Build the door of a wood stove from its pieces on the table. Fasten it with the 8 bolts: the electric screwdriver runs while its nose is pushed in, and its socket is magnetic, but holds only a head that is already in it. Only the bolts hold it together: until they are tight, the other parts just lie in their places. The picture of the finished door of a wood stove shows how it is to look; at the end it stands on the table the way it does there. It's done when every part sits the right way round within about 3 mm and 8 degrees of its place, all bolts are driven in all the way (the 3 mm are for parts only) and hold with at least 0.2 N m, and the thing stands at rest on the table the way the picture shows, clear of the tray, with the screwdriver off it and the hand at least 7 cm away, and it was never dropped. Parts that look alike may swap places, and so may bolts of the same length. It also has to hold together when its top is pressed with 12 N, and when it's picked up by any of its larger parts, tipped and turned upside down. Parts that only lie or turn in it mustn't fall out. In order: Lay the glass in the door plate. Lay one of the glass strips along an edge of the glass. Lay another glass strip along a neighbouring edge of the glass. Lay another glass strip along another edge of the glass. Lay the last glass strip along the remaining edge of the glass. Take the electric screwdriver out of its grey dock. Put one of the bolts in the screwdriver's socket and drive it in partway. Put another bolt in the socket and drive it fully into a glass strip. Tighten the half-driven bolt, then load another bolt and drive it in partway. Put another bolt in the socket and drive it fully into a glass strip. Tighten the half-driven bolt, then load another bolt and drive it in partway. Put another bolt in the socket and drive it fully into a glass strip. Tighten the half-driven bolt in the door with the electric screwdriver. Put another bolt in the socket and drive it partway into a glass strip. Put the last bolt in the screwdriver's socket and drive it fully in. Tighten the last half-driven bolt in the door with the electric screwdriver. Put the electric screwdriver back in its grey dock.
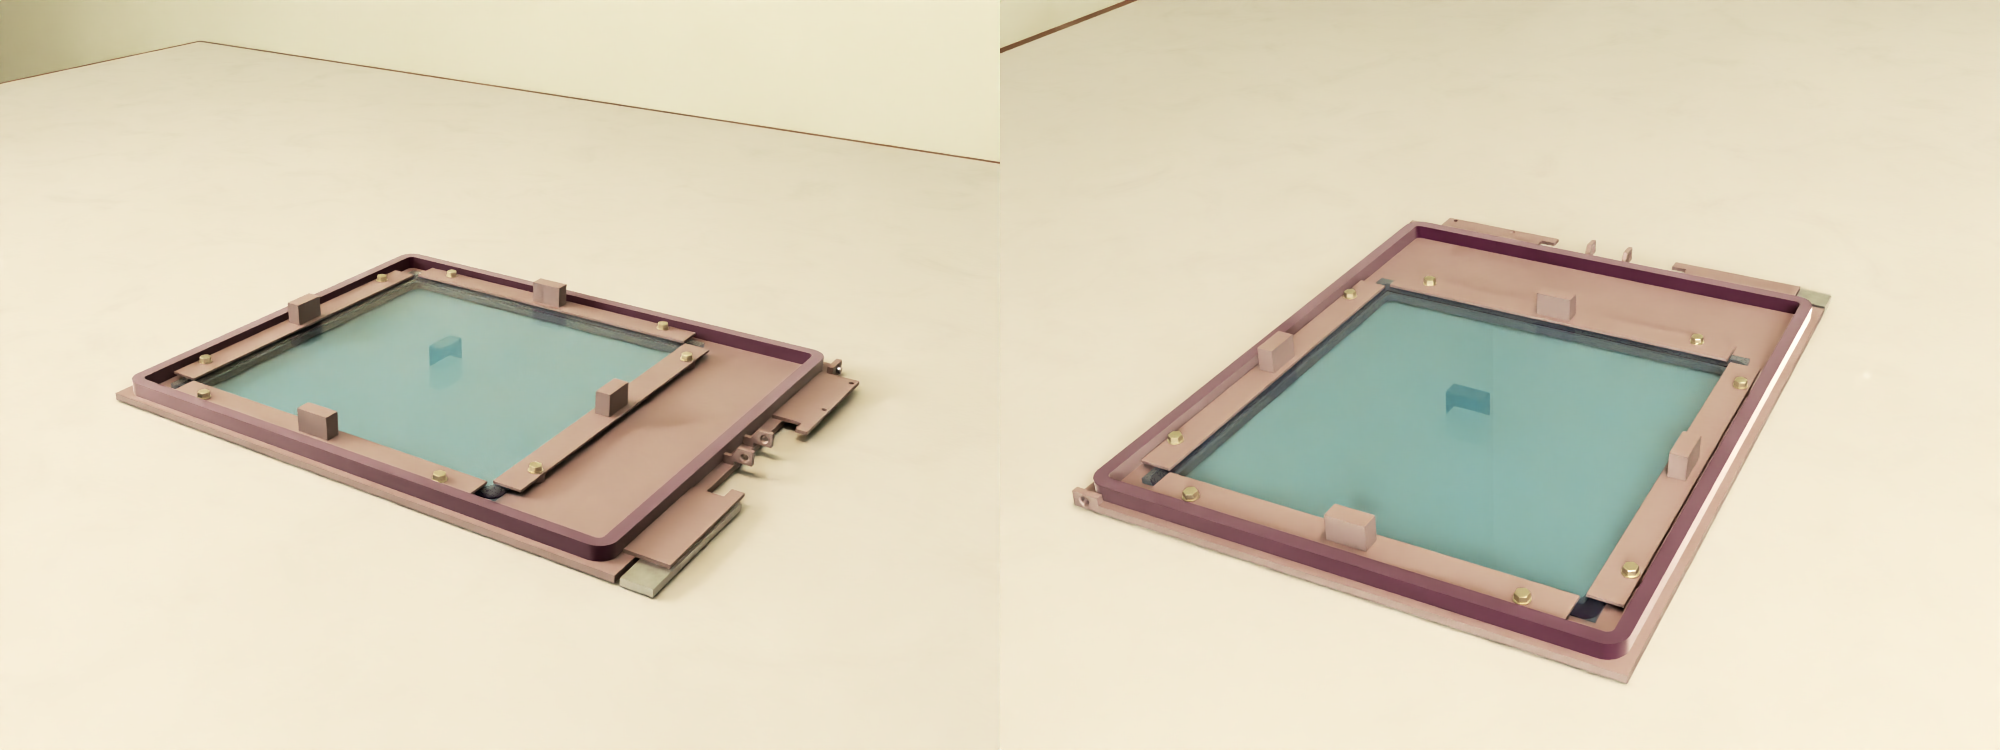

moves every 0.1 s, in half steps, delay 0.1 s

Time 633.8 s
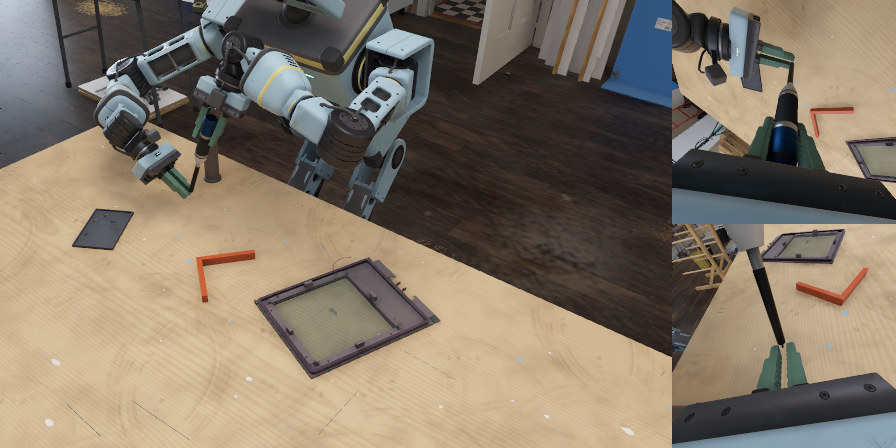C536 R422729586573558463455499411009e367700682 L435687576459587473590533470030e512663542

R436508522506484511500e489480499 L534478447496514495500e565464479
R426510517509468522500 L542494422495522491500
R420510506510452537500 L548506405494526489500
R422514498510440545500 L550514400493526490500
R420512492506436551500 L550512400491528490500e587514489
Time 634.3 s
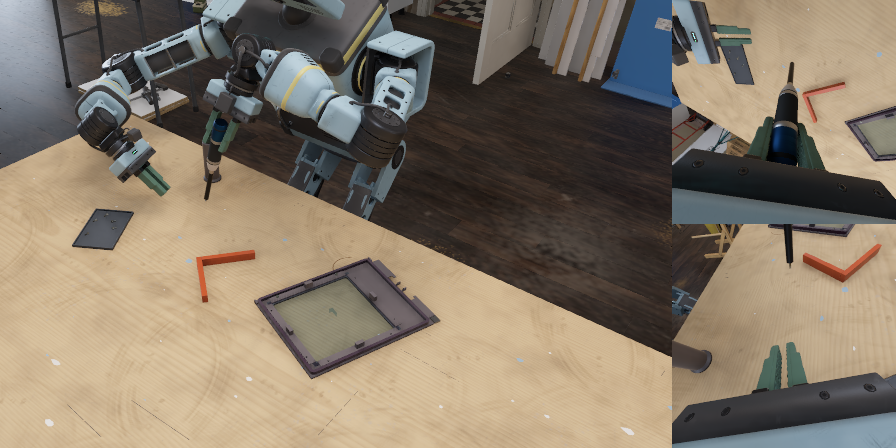C536 R404732591568571482475498403009e365694678 L444683561461589477586526456030e529660537

R421510489502436552500e514452420 L549512403491528490500
R420508487495436552500 L549510403489528491500
R419504484489436550500 L547508403489528493500e561520502
R426510484485440545500e505470475 L548514401489528493500
R431506482483446539500 L546512401489528493500
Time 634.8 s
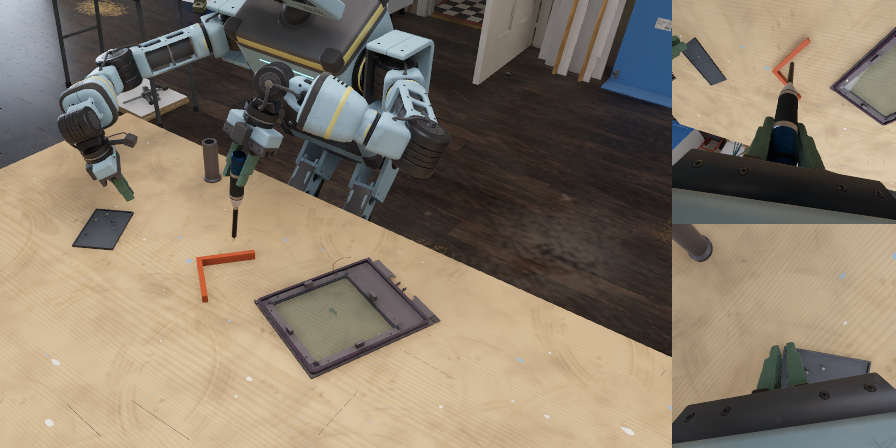C536 R385734588536593509528499404009e368684659 L456686537462590479575516435030e550664536

R441504481481454533500 L547508403489528493500
R453516485483462524500 L545514410489526493500
R467524488486474517500 L537508419488524495500
R479532492493484511500 L531512433490520495500
R491530497 L524520450492514496500
